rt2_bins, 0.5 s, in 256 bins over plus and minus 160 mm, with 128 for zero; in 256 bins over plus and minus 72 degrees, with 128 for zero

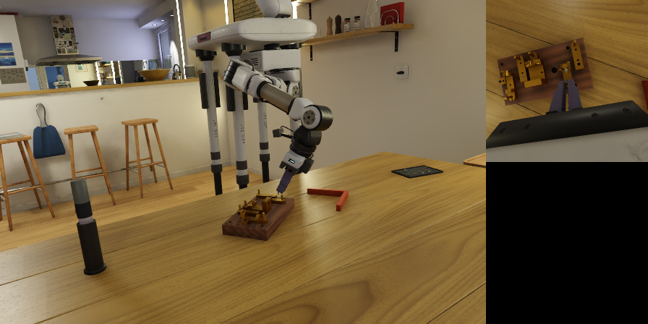R 658 -348 80, -39 -26 -88, -55 84 0, 6. Base. Camera 1423 -922 399, -84 49 -24, 52 85 -7

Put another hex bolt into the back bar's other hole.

0 128 128 126 128 128 128 224 128 128 128
